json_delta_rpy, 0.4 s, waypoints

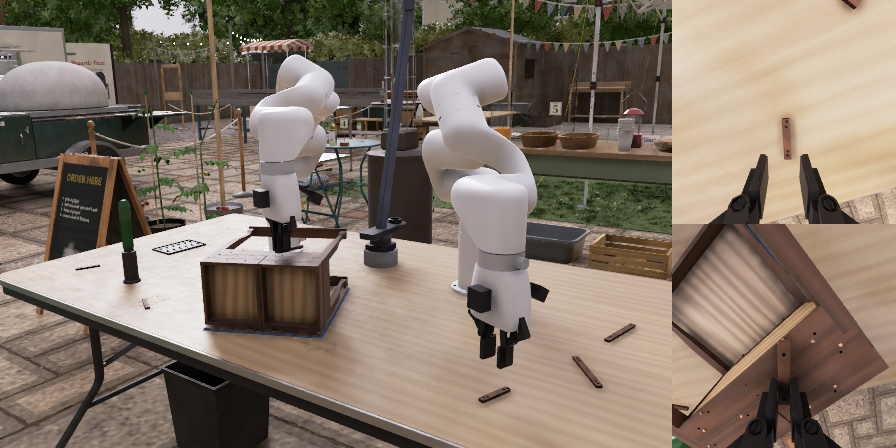R 497 65 195, 0 0 -100, 30 96 0, 11. L 536 582 87, -1 -1 -100, 38 92 -1, 32. Camera 1466 958 544, -77 -59 -23, -60 80 -3

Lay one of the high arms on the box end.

{"right": {"position": {"x": 0.1, "y": 0.0, "z": 0.1}, "grip": 0.00}, "left": {"position": {"x": 1.4, "y": -0.2, "z": -14.0}, "rotation": {"roll": 0.4, "pitch": -0.5, "yaw": 0.0}}}
